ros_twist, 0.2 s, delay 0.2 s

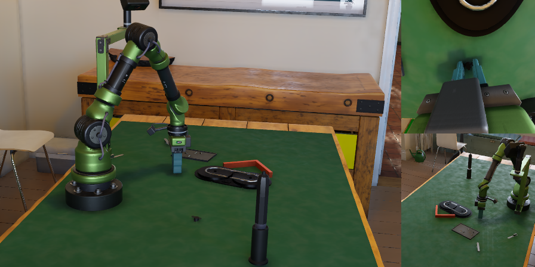R 205 279 777, 0 -1 -100, 28 -96 1, 23. Camera 495 -1532 1449, -11 95 -29, 99 12 3

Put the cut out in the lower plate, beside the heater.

twist: {linear: {x: 0.001, y: 0.006, z: 0.019}, angular: {x: 0.00, y: 0.00, z: 0.00}}
gripper: {position: 0.009}
